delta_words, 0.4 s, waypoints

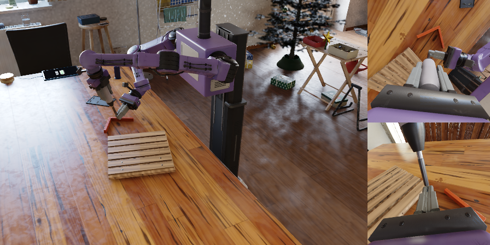R -324 892 1537, -51 44 -74, -82 0 57, 2. L -361 748 1485, 19 94 29, 53 -35 78, 37. Base. Camera 987, 0 52 86, 100 0 0

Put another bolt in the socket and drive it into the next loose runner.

R left 1 up 10 near 3 tipaway 0 close 2 L right 1 down 1 away 1 close 9 B500500500
